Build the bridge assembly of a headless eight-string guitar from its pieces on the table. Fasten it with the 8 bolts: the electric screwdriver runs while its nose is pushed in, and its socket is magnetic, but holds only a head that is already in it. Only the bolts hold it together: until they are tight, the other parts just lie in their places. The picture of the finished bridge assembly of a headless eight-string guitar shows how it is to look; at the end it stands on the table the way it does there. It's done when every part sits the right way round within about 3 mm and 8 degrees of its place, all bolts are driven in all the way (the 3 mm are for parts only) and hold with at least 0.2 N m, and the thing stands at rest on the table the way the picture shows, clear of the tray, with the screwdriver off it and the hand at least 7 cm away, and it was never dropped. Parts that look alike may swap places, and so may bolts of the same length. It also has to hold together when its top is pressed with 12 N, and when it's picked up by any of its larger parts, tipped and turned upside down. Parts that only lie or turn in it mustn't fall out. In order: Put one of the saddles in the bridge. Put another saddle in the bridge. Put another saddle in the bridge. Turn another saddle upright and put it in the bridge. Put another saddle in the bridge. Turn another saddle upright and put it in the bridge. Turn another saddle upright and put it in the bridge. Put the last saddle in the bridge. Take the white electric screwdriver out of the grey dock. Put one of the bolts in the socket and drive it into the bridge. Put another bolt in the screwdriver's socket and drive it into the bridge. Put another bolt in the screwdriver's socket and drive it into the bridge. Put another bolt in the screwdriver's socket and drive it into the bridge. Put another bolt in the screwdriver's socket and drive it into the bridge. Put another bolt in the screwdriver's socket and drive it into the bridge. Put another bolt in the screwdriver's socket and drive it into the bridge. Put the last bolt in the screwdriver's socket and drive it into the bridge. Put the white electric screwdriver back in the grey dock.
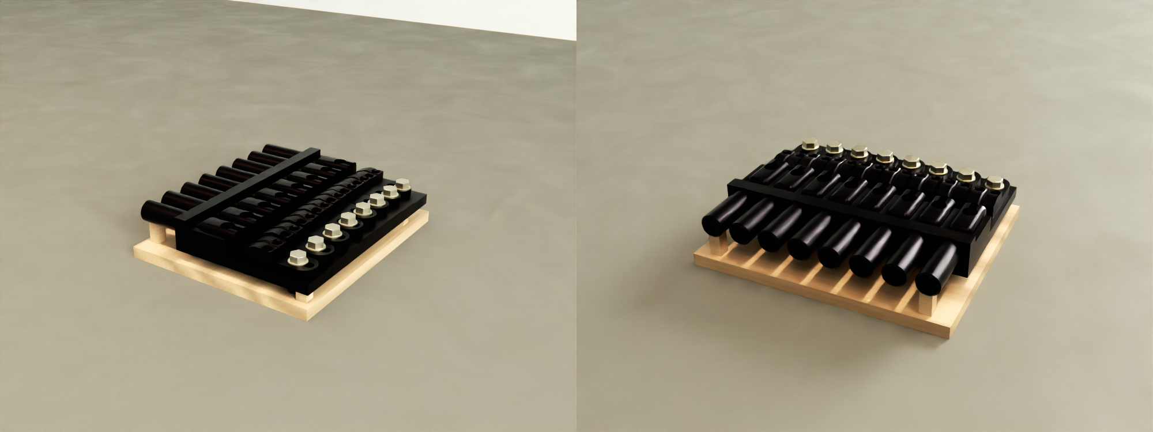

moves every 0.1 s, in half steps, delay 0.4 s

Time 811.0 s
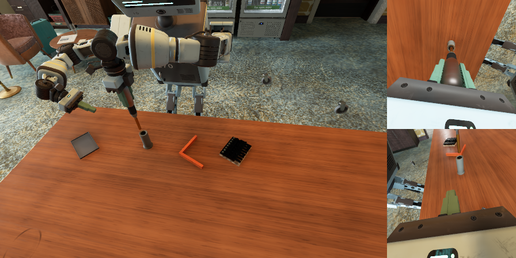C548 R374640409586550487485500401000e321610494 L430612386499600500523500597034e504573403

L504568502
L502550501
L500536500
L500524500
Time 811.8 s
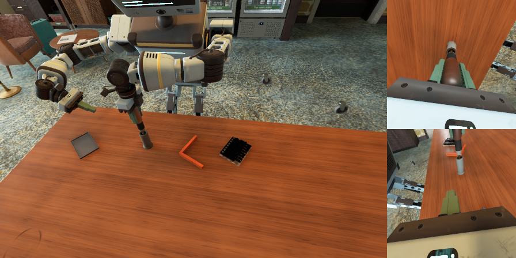C548 R374640409586550487485500401000e321610494 L432636386499600500523500597034e508585399

hold
hold
hold
hold
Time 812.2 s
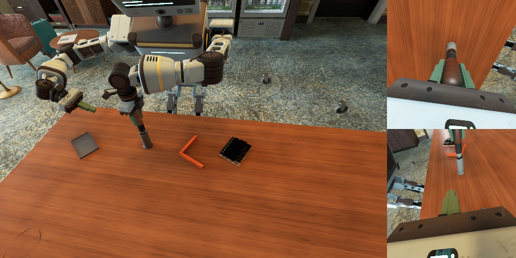C548 R374640409586550487485500401000e321610494 L432637386500600500523500597034e508586399

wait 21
L500504500
L502508501
L502510501
L500508500
L499508502
L500506500
L500504500
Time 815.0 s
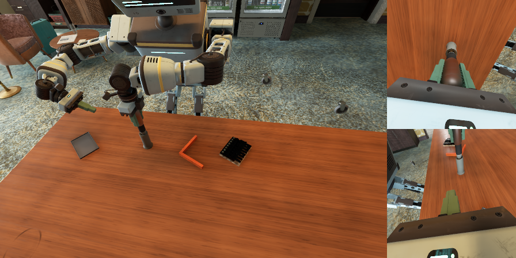C548 R374640409586550487485500401000e321610494 L432639386500600500523500597034e509586398

L502502501
hold
hold
hold
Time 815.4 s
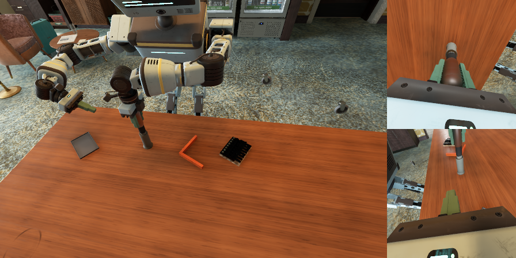C548 R374640409586550487485500401000e321610494 L432640386499600500523500597034e509587398

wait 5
L502502501501500498524
hold
hold
L500500500500500500500
hold
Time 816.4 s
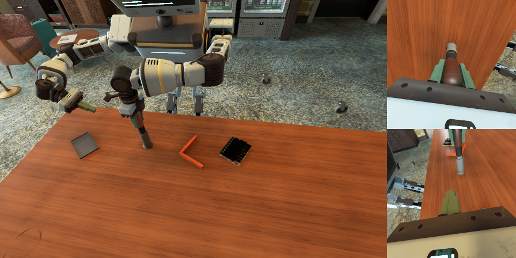C548 R374640409586550487485500401000e321610494 L432640386499600500523500597034e509587398

L500490500
L500474500
L500446500
L500424500
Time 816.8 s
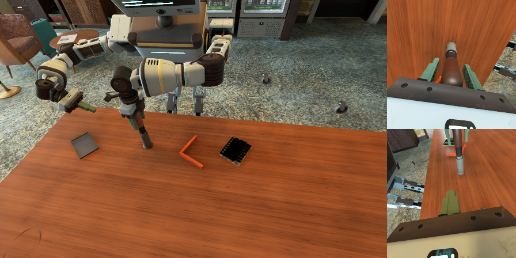C548 R374640409586550487485500401000e321610494 L432640386499600500523500597058e509587398

L500412500
L500416500
L500438500
L501464498
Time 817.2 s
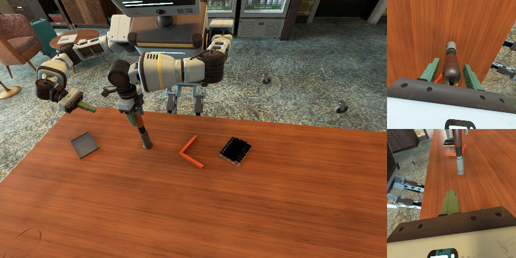C548 R374640409586550487485500401000e321610494 L432630386499600500522500597058e508582399

L501482498
L500494500
hold
hold
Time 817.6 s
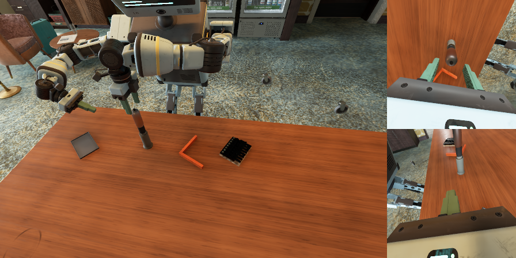C548 R374640409586550487485500401000e321610494 L432616386499600500522500597058e507576401

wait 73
R500500500500500500540
R500500500500500500540
R500500500500500500540
R500500500500500500536
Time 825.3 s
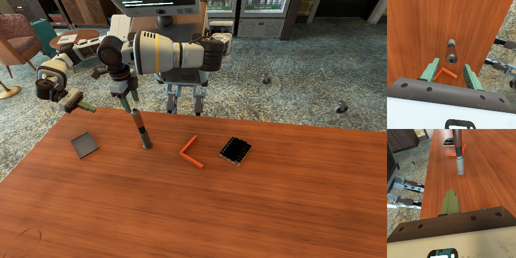C548 R374640409586550487485500401000e321610494 L432616386499600500523500597058e507575401

hold
hold
hold
hold
